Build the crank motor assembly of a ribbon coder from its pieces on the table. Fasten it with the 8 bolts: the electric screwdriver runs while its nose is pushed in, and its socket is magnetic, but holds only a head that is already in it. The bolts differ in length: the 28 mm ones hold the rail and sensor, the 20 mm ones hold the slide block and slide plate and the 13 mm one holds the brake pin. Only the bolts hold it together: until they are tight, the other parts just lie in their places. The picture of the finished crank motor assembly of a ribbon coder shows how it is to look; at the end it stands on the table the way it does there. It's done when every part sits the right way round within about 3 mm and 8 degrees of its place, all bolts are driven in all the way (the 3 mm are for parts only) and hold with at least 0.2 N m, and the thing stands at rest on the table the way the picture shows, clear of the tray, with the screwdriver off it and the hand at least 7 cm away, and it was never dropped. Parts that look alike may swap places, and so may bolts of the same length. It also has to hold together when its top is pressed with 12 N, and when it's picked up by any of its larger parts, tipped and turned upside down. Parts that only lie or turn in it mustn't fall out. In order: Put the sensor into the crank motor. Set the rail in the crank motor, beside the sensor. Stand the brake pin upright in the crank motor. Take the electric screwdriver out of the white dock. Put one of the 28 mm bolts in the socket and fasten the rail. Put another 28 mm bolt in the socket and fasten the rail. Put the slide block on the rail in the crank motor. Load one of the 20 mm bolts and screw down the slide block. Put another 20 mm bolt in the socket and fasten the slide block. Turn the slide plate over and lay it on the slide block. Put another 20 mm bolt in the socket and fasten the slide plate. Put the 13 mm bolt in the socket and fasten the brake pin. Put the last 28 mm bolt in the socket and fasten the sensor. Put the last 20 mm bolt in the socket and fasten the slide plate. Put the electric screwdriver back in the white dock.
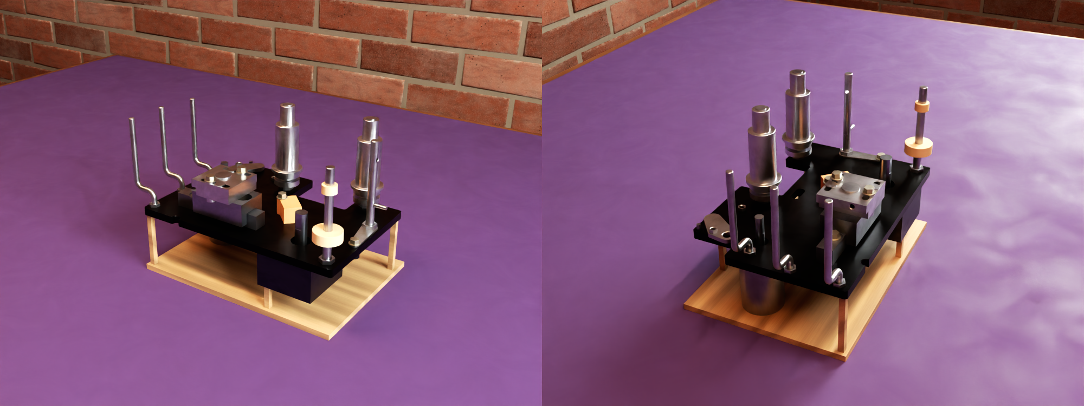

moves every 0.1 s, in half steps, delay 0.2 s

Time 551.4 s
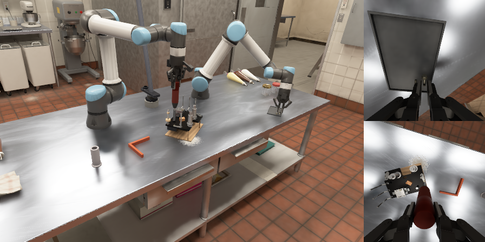C528 R501615568498600500441499420037 L685688659490596474594500467011

L500500500500500500497
L502500504
L501500508
L500500511
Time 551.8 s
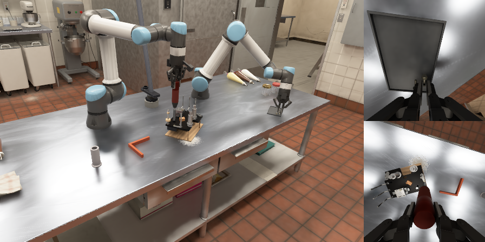C528 R501615568498600500441499420037 L685689659490596474594500467006

L500500511
L500500511
L500500511
L500500511
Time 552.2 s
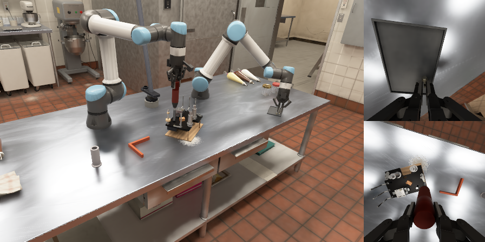C528 R501615568498600500440499420037 L685689661490596474594500467006

L499500509
L499500509
L501500508
hold
